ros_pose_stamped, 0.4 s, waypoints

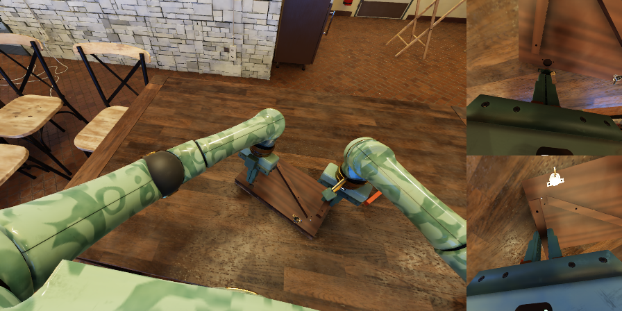R 421 -231 854, -1 0 -100, 52 85 0, 13. L 461 9 846, -22 13 -97, -53 -85 0, 1. Base. Camera 130 12 1396, 60 10 -79, 16 -99 0
right_pose: {position: {x: 0.4209, y: -0.2314, z: 0.8542}, orientation: {x: -0.271, y: -0.962, z: -0.001, w: 0.004}}
right_gripper: {position: 0.0134}
left_pose: {position: {x: 0.4606, y: 0.0087, z: 0.8458}, orientation: {x: -0.953, y: 0.271, z: 0.128, w: 0.034}}
left_gripper: {position: 0.0008}
base: {forward: 0.0000, left: 0.0000, turn_left: 0.000}

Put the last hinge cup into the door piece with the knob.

right_pose: {position: {x: 0.4209, y: -0.2313, z: 0.8543}, orientation: {x: -0.271, y: -0.962, z: -0.001, w: 0.004}}
right_gripper: {position: 0.0000}
left_pose: {position: {x: 0.4599, y: 0.0086, z: 0.8375}, orientation: {x: -0.953, y: 0.271, z: 0.128, w: 0.034}}
left_gripper: {position: 0.0000}
base: {forward: 0.0000, left: 0.0001, turn_left: 0.000}
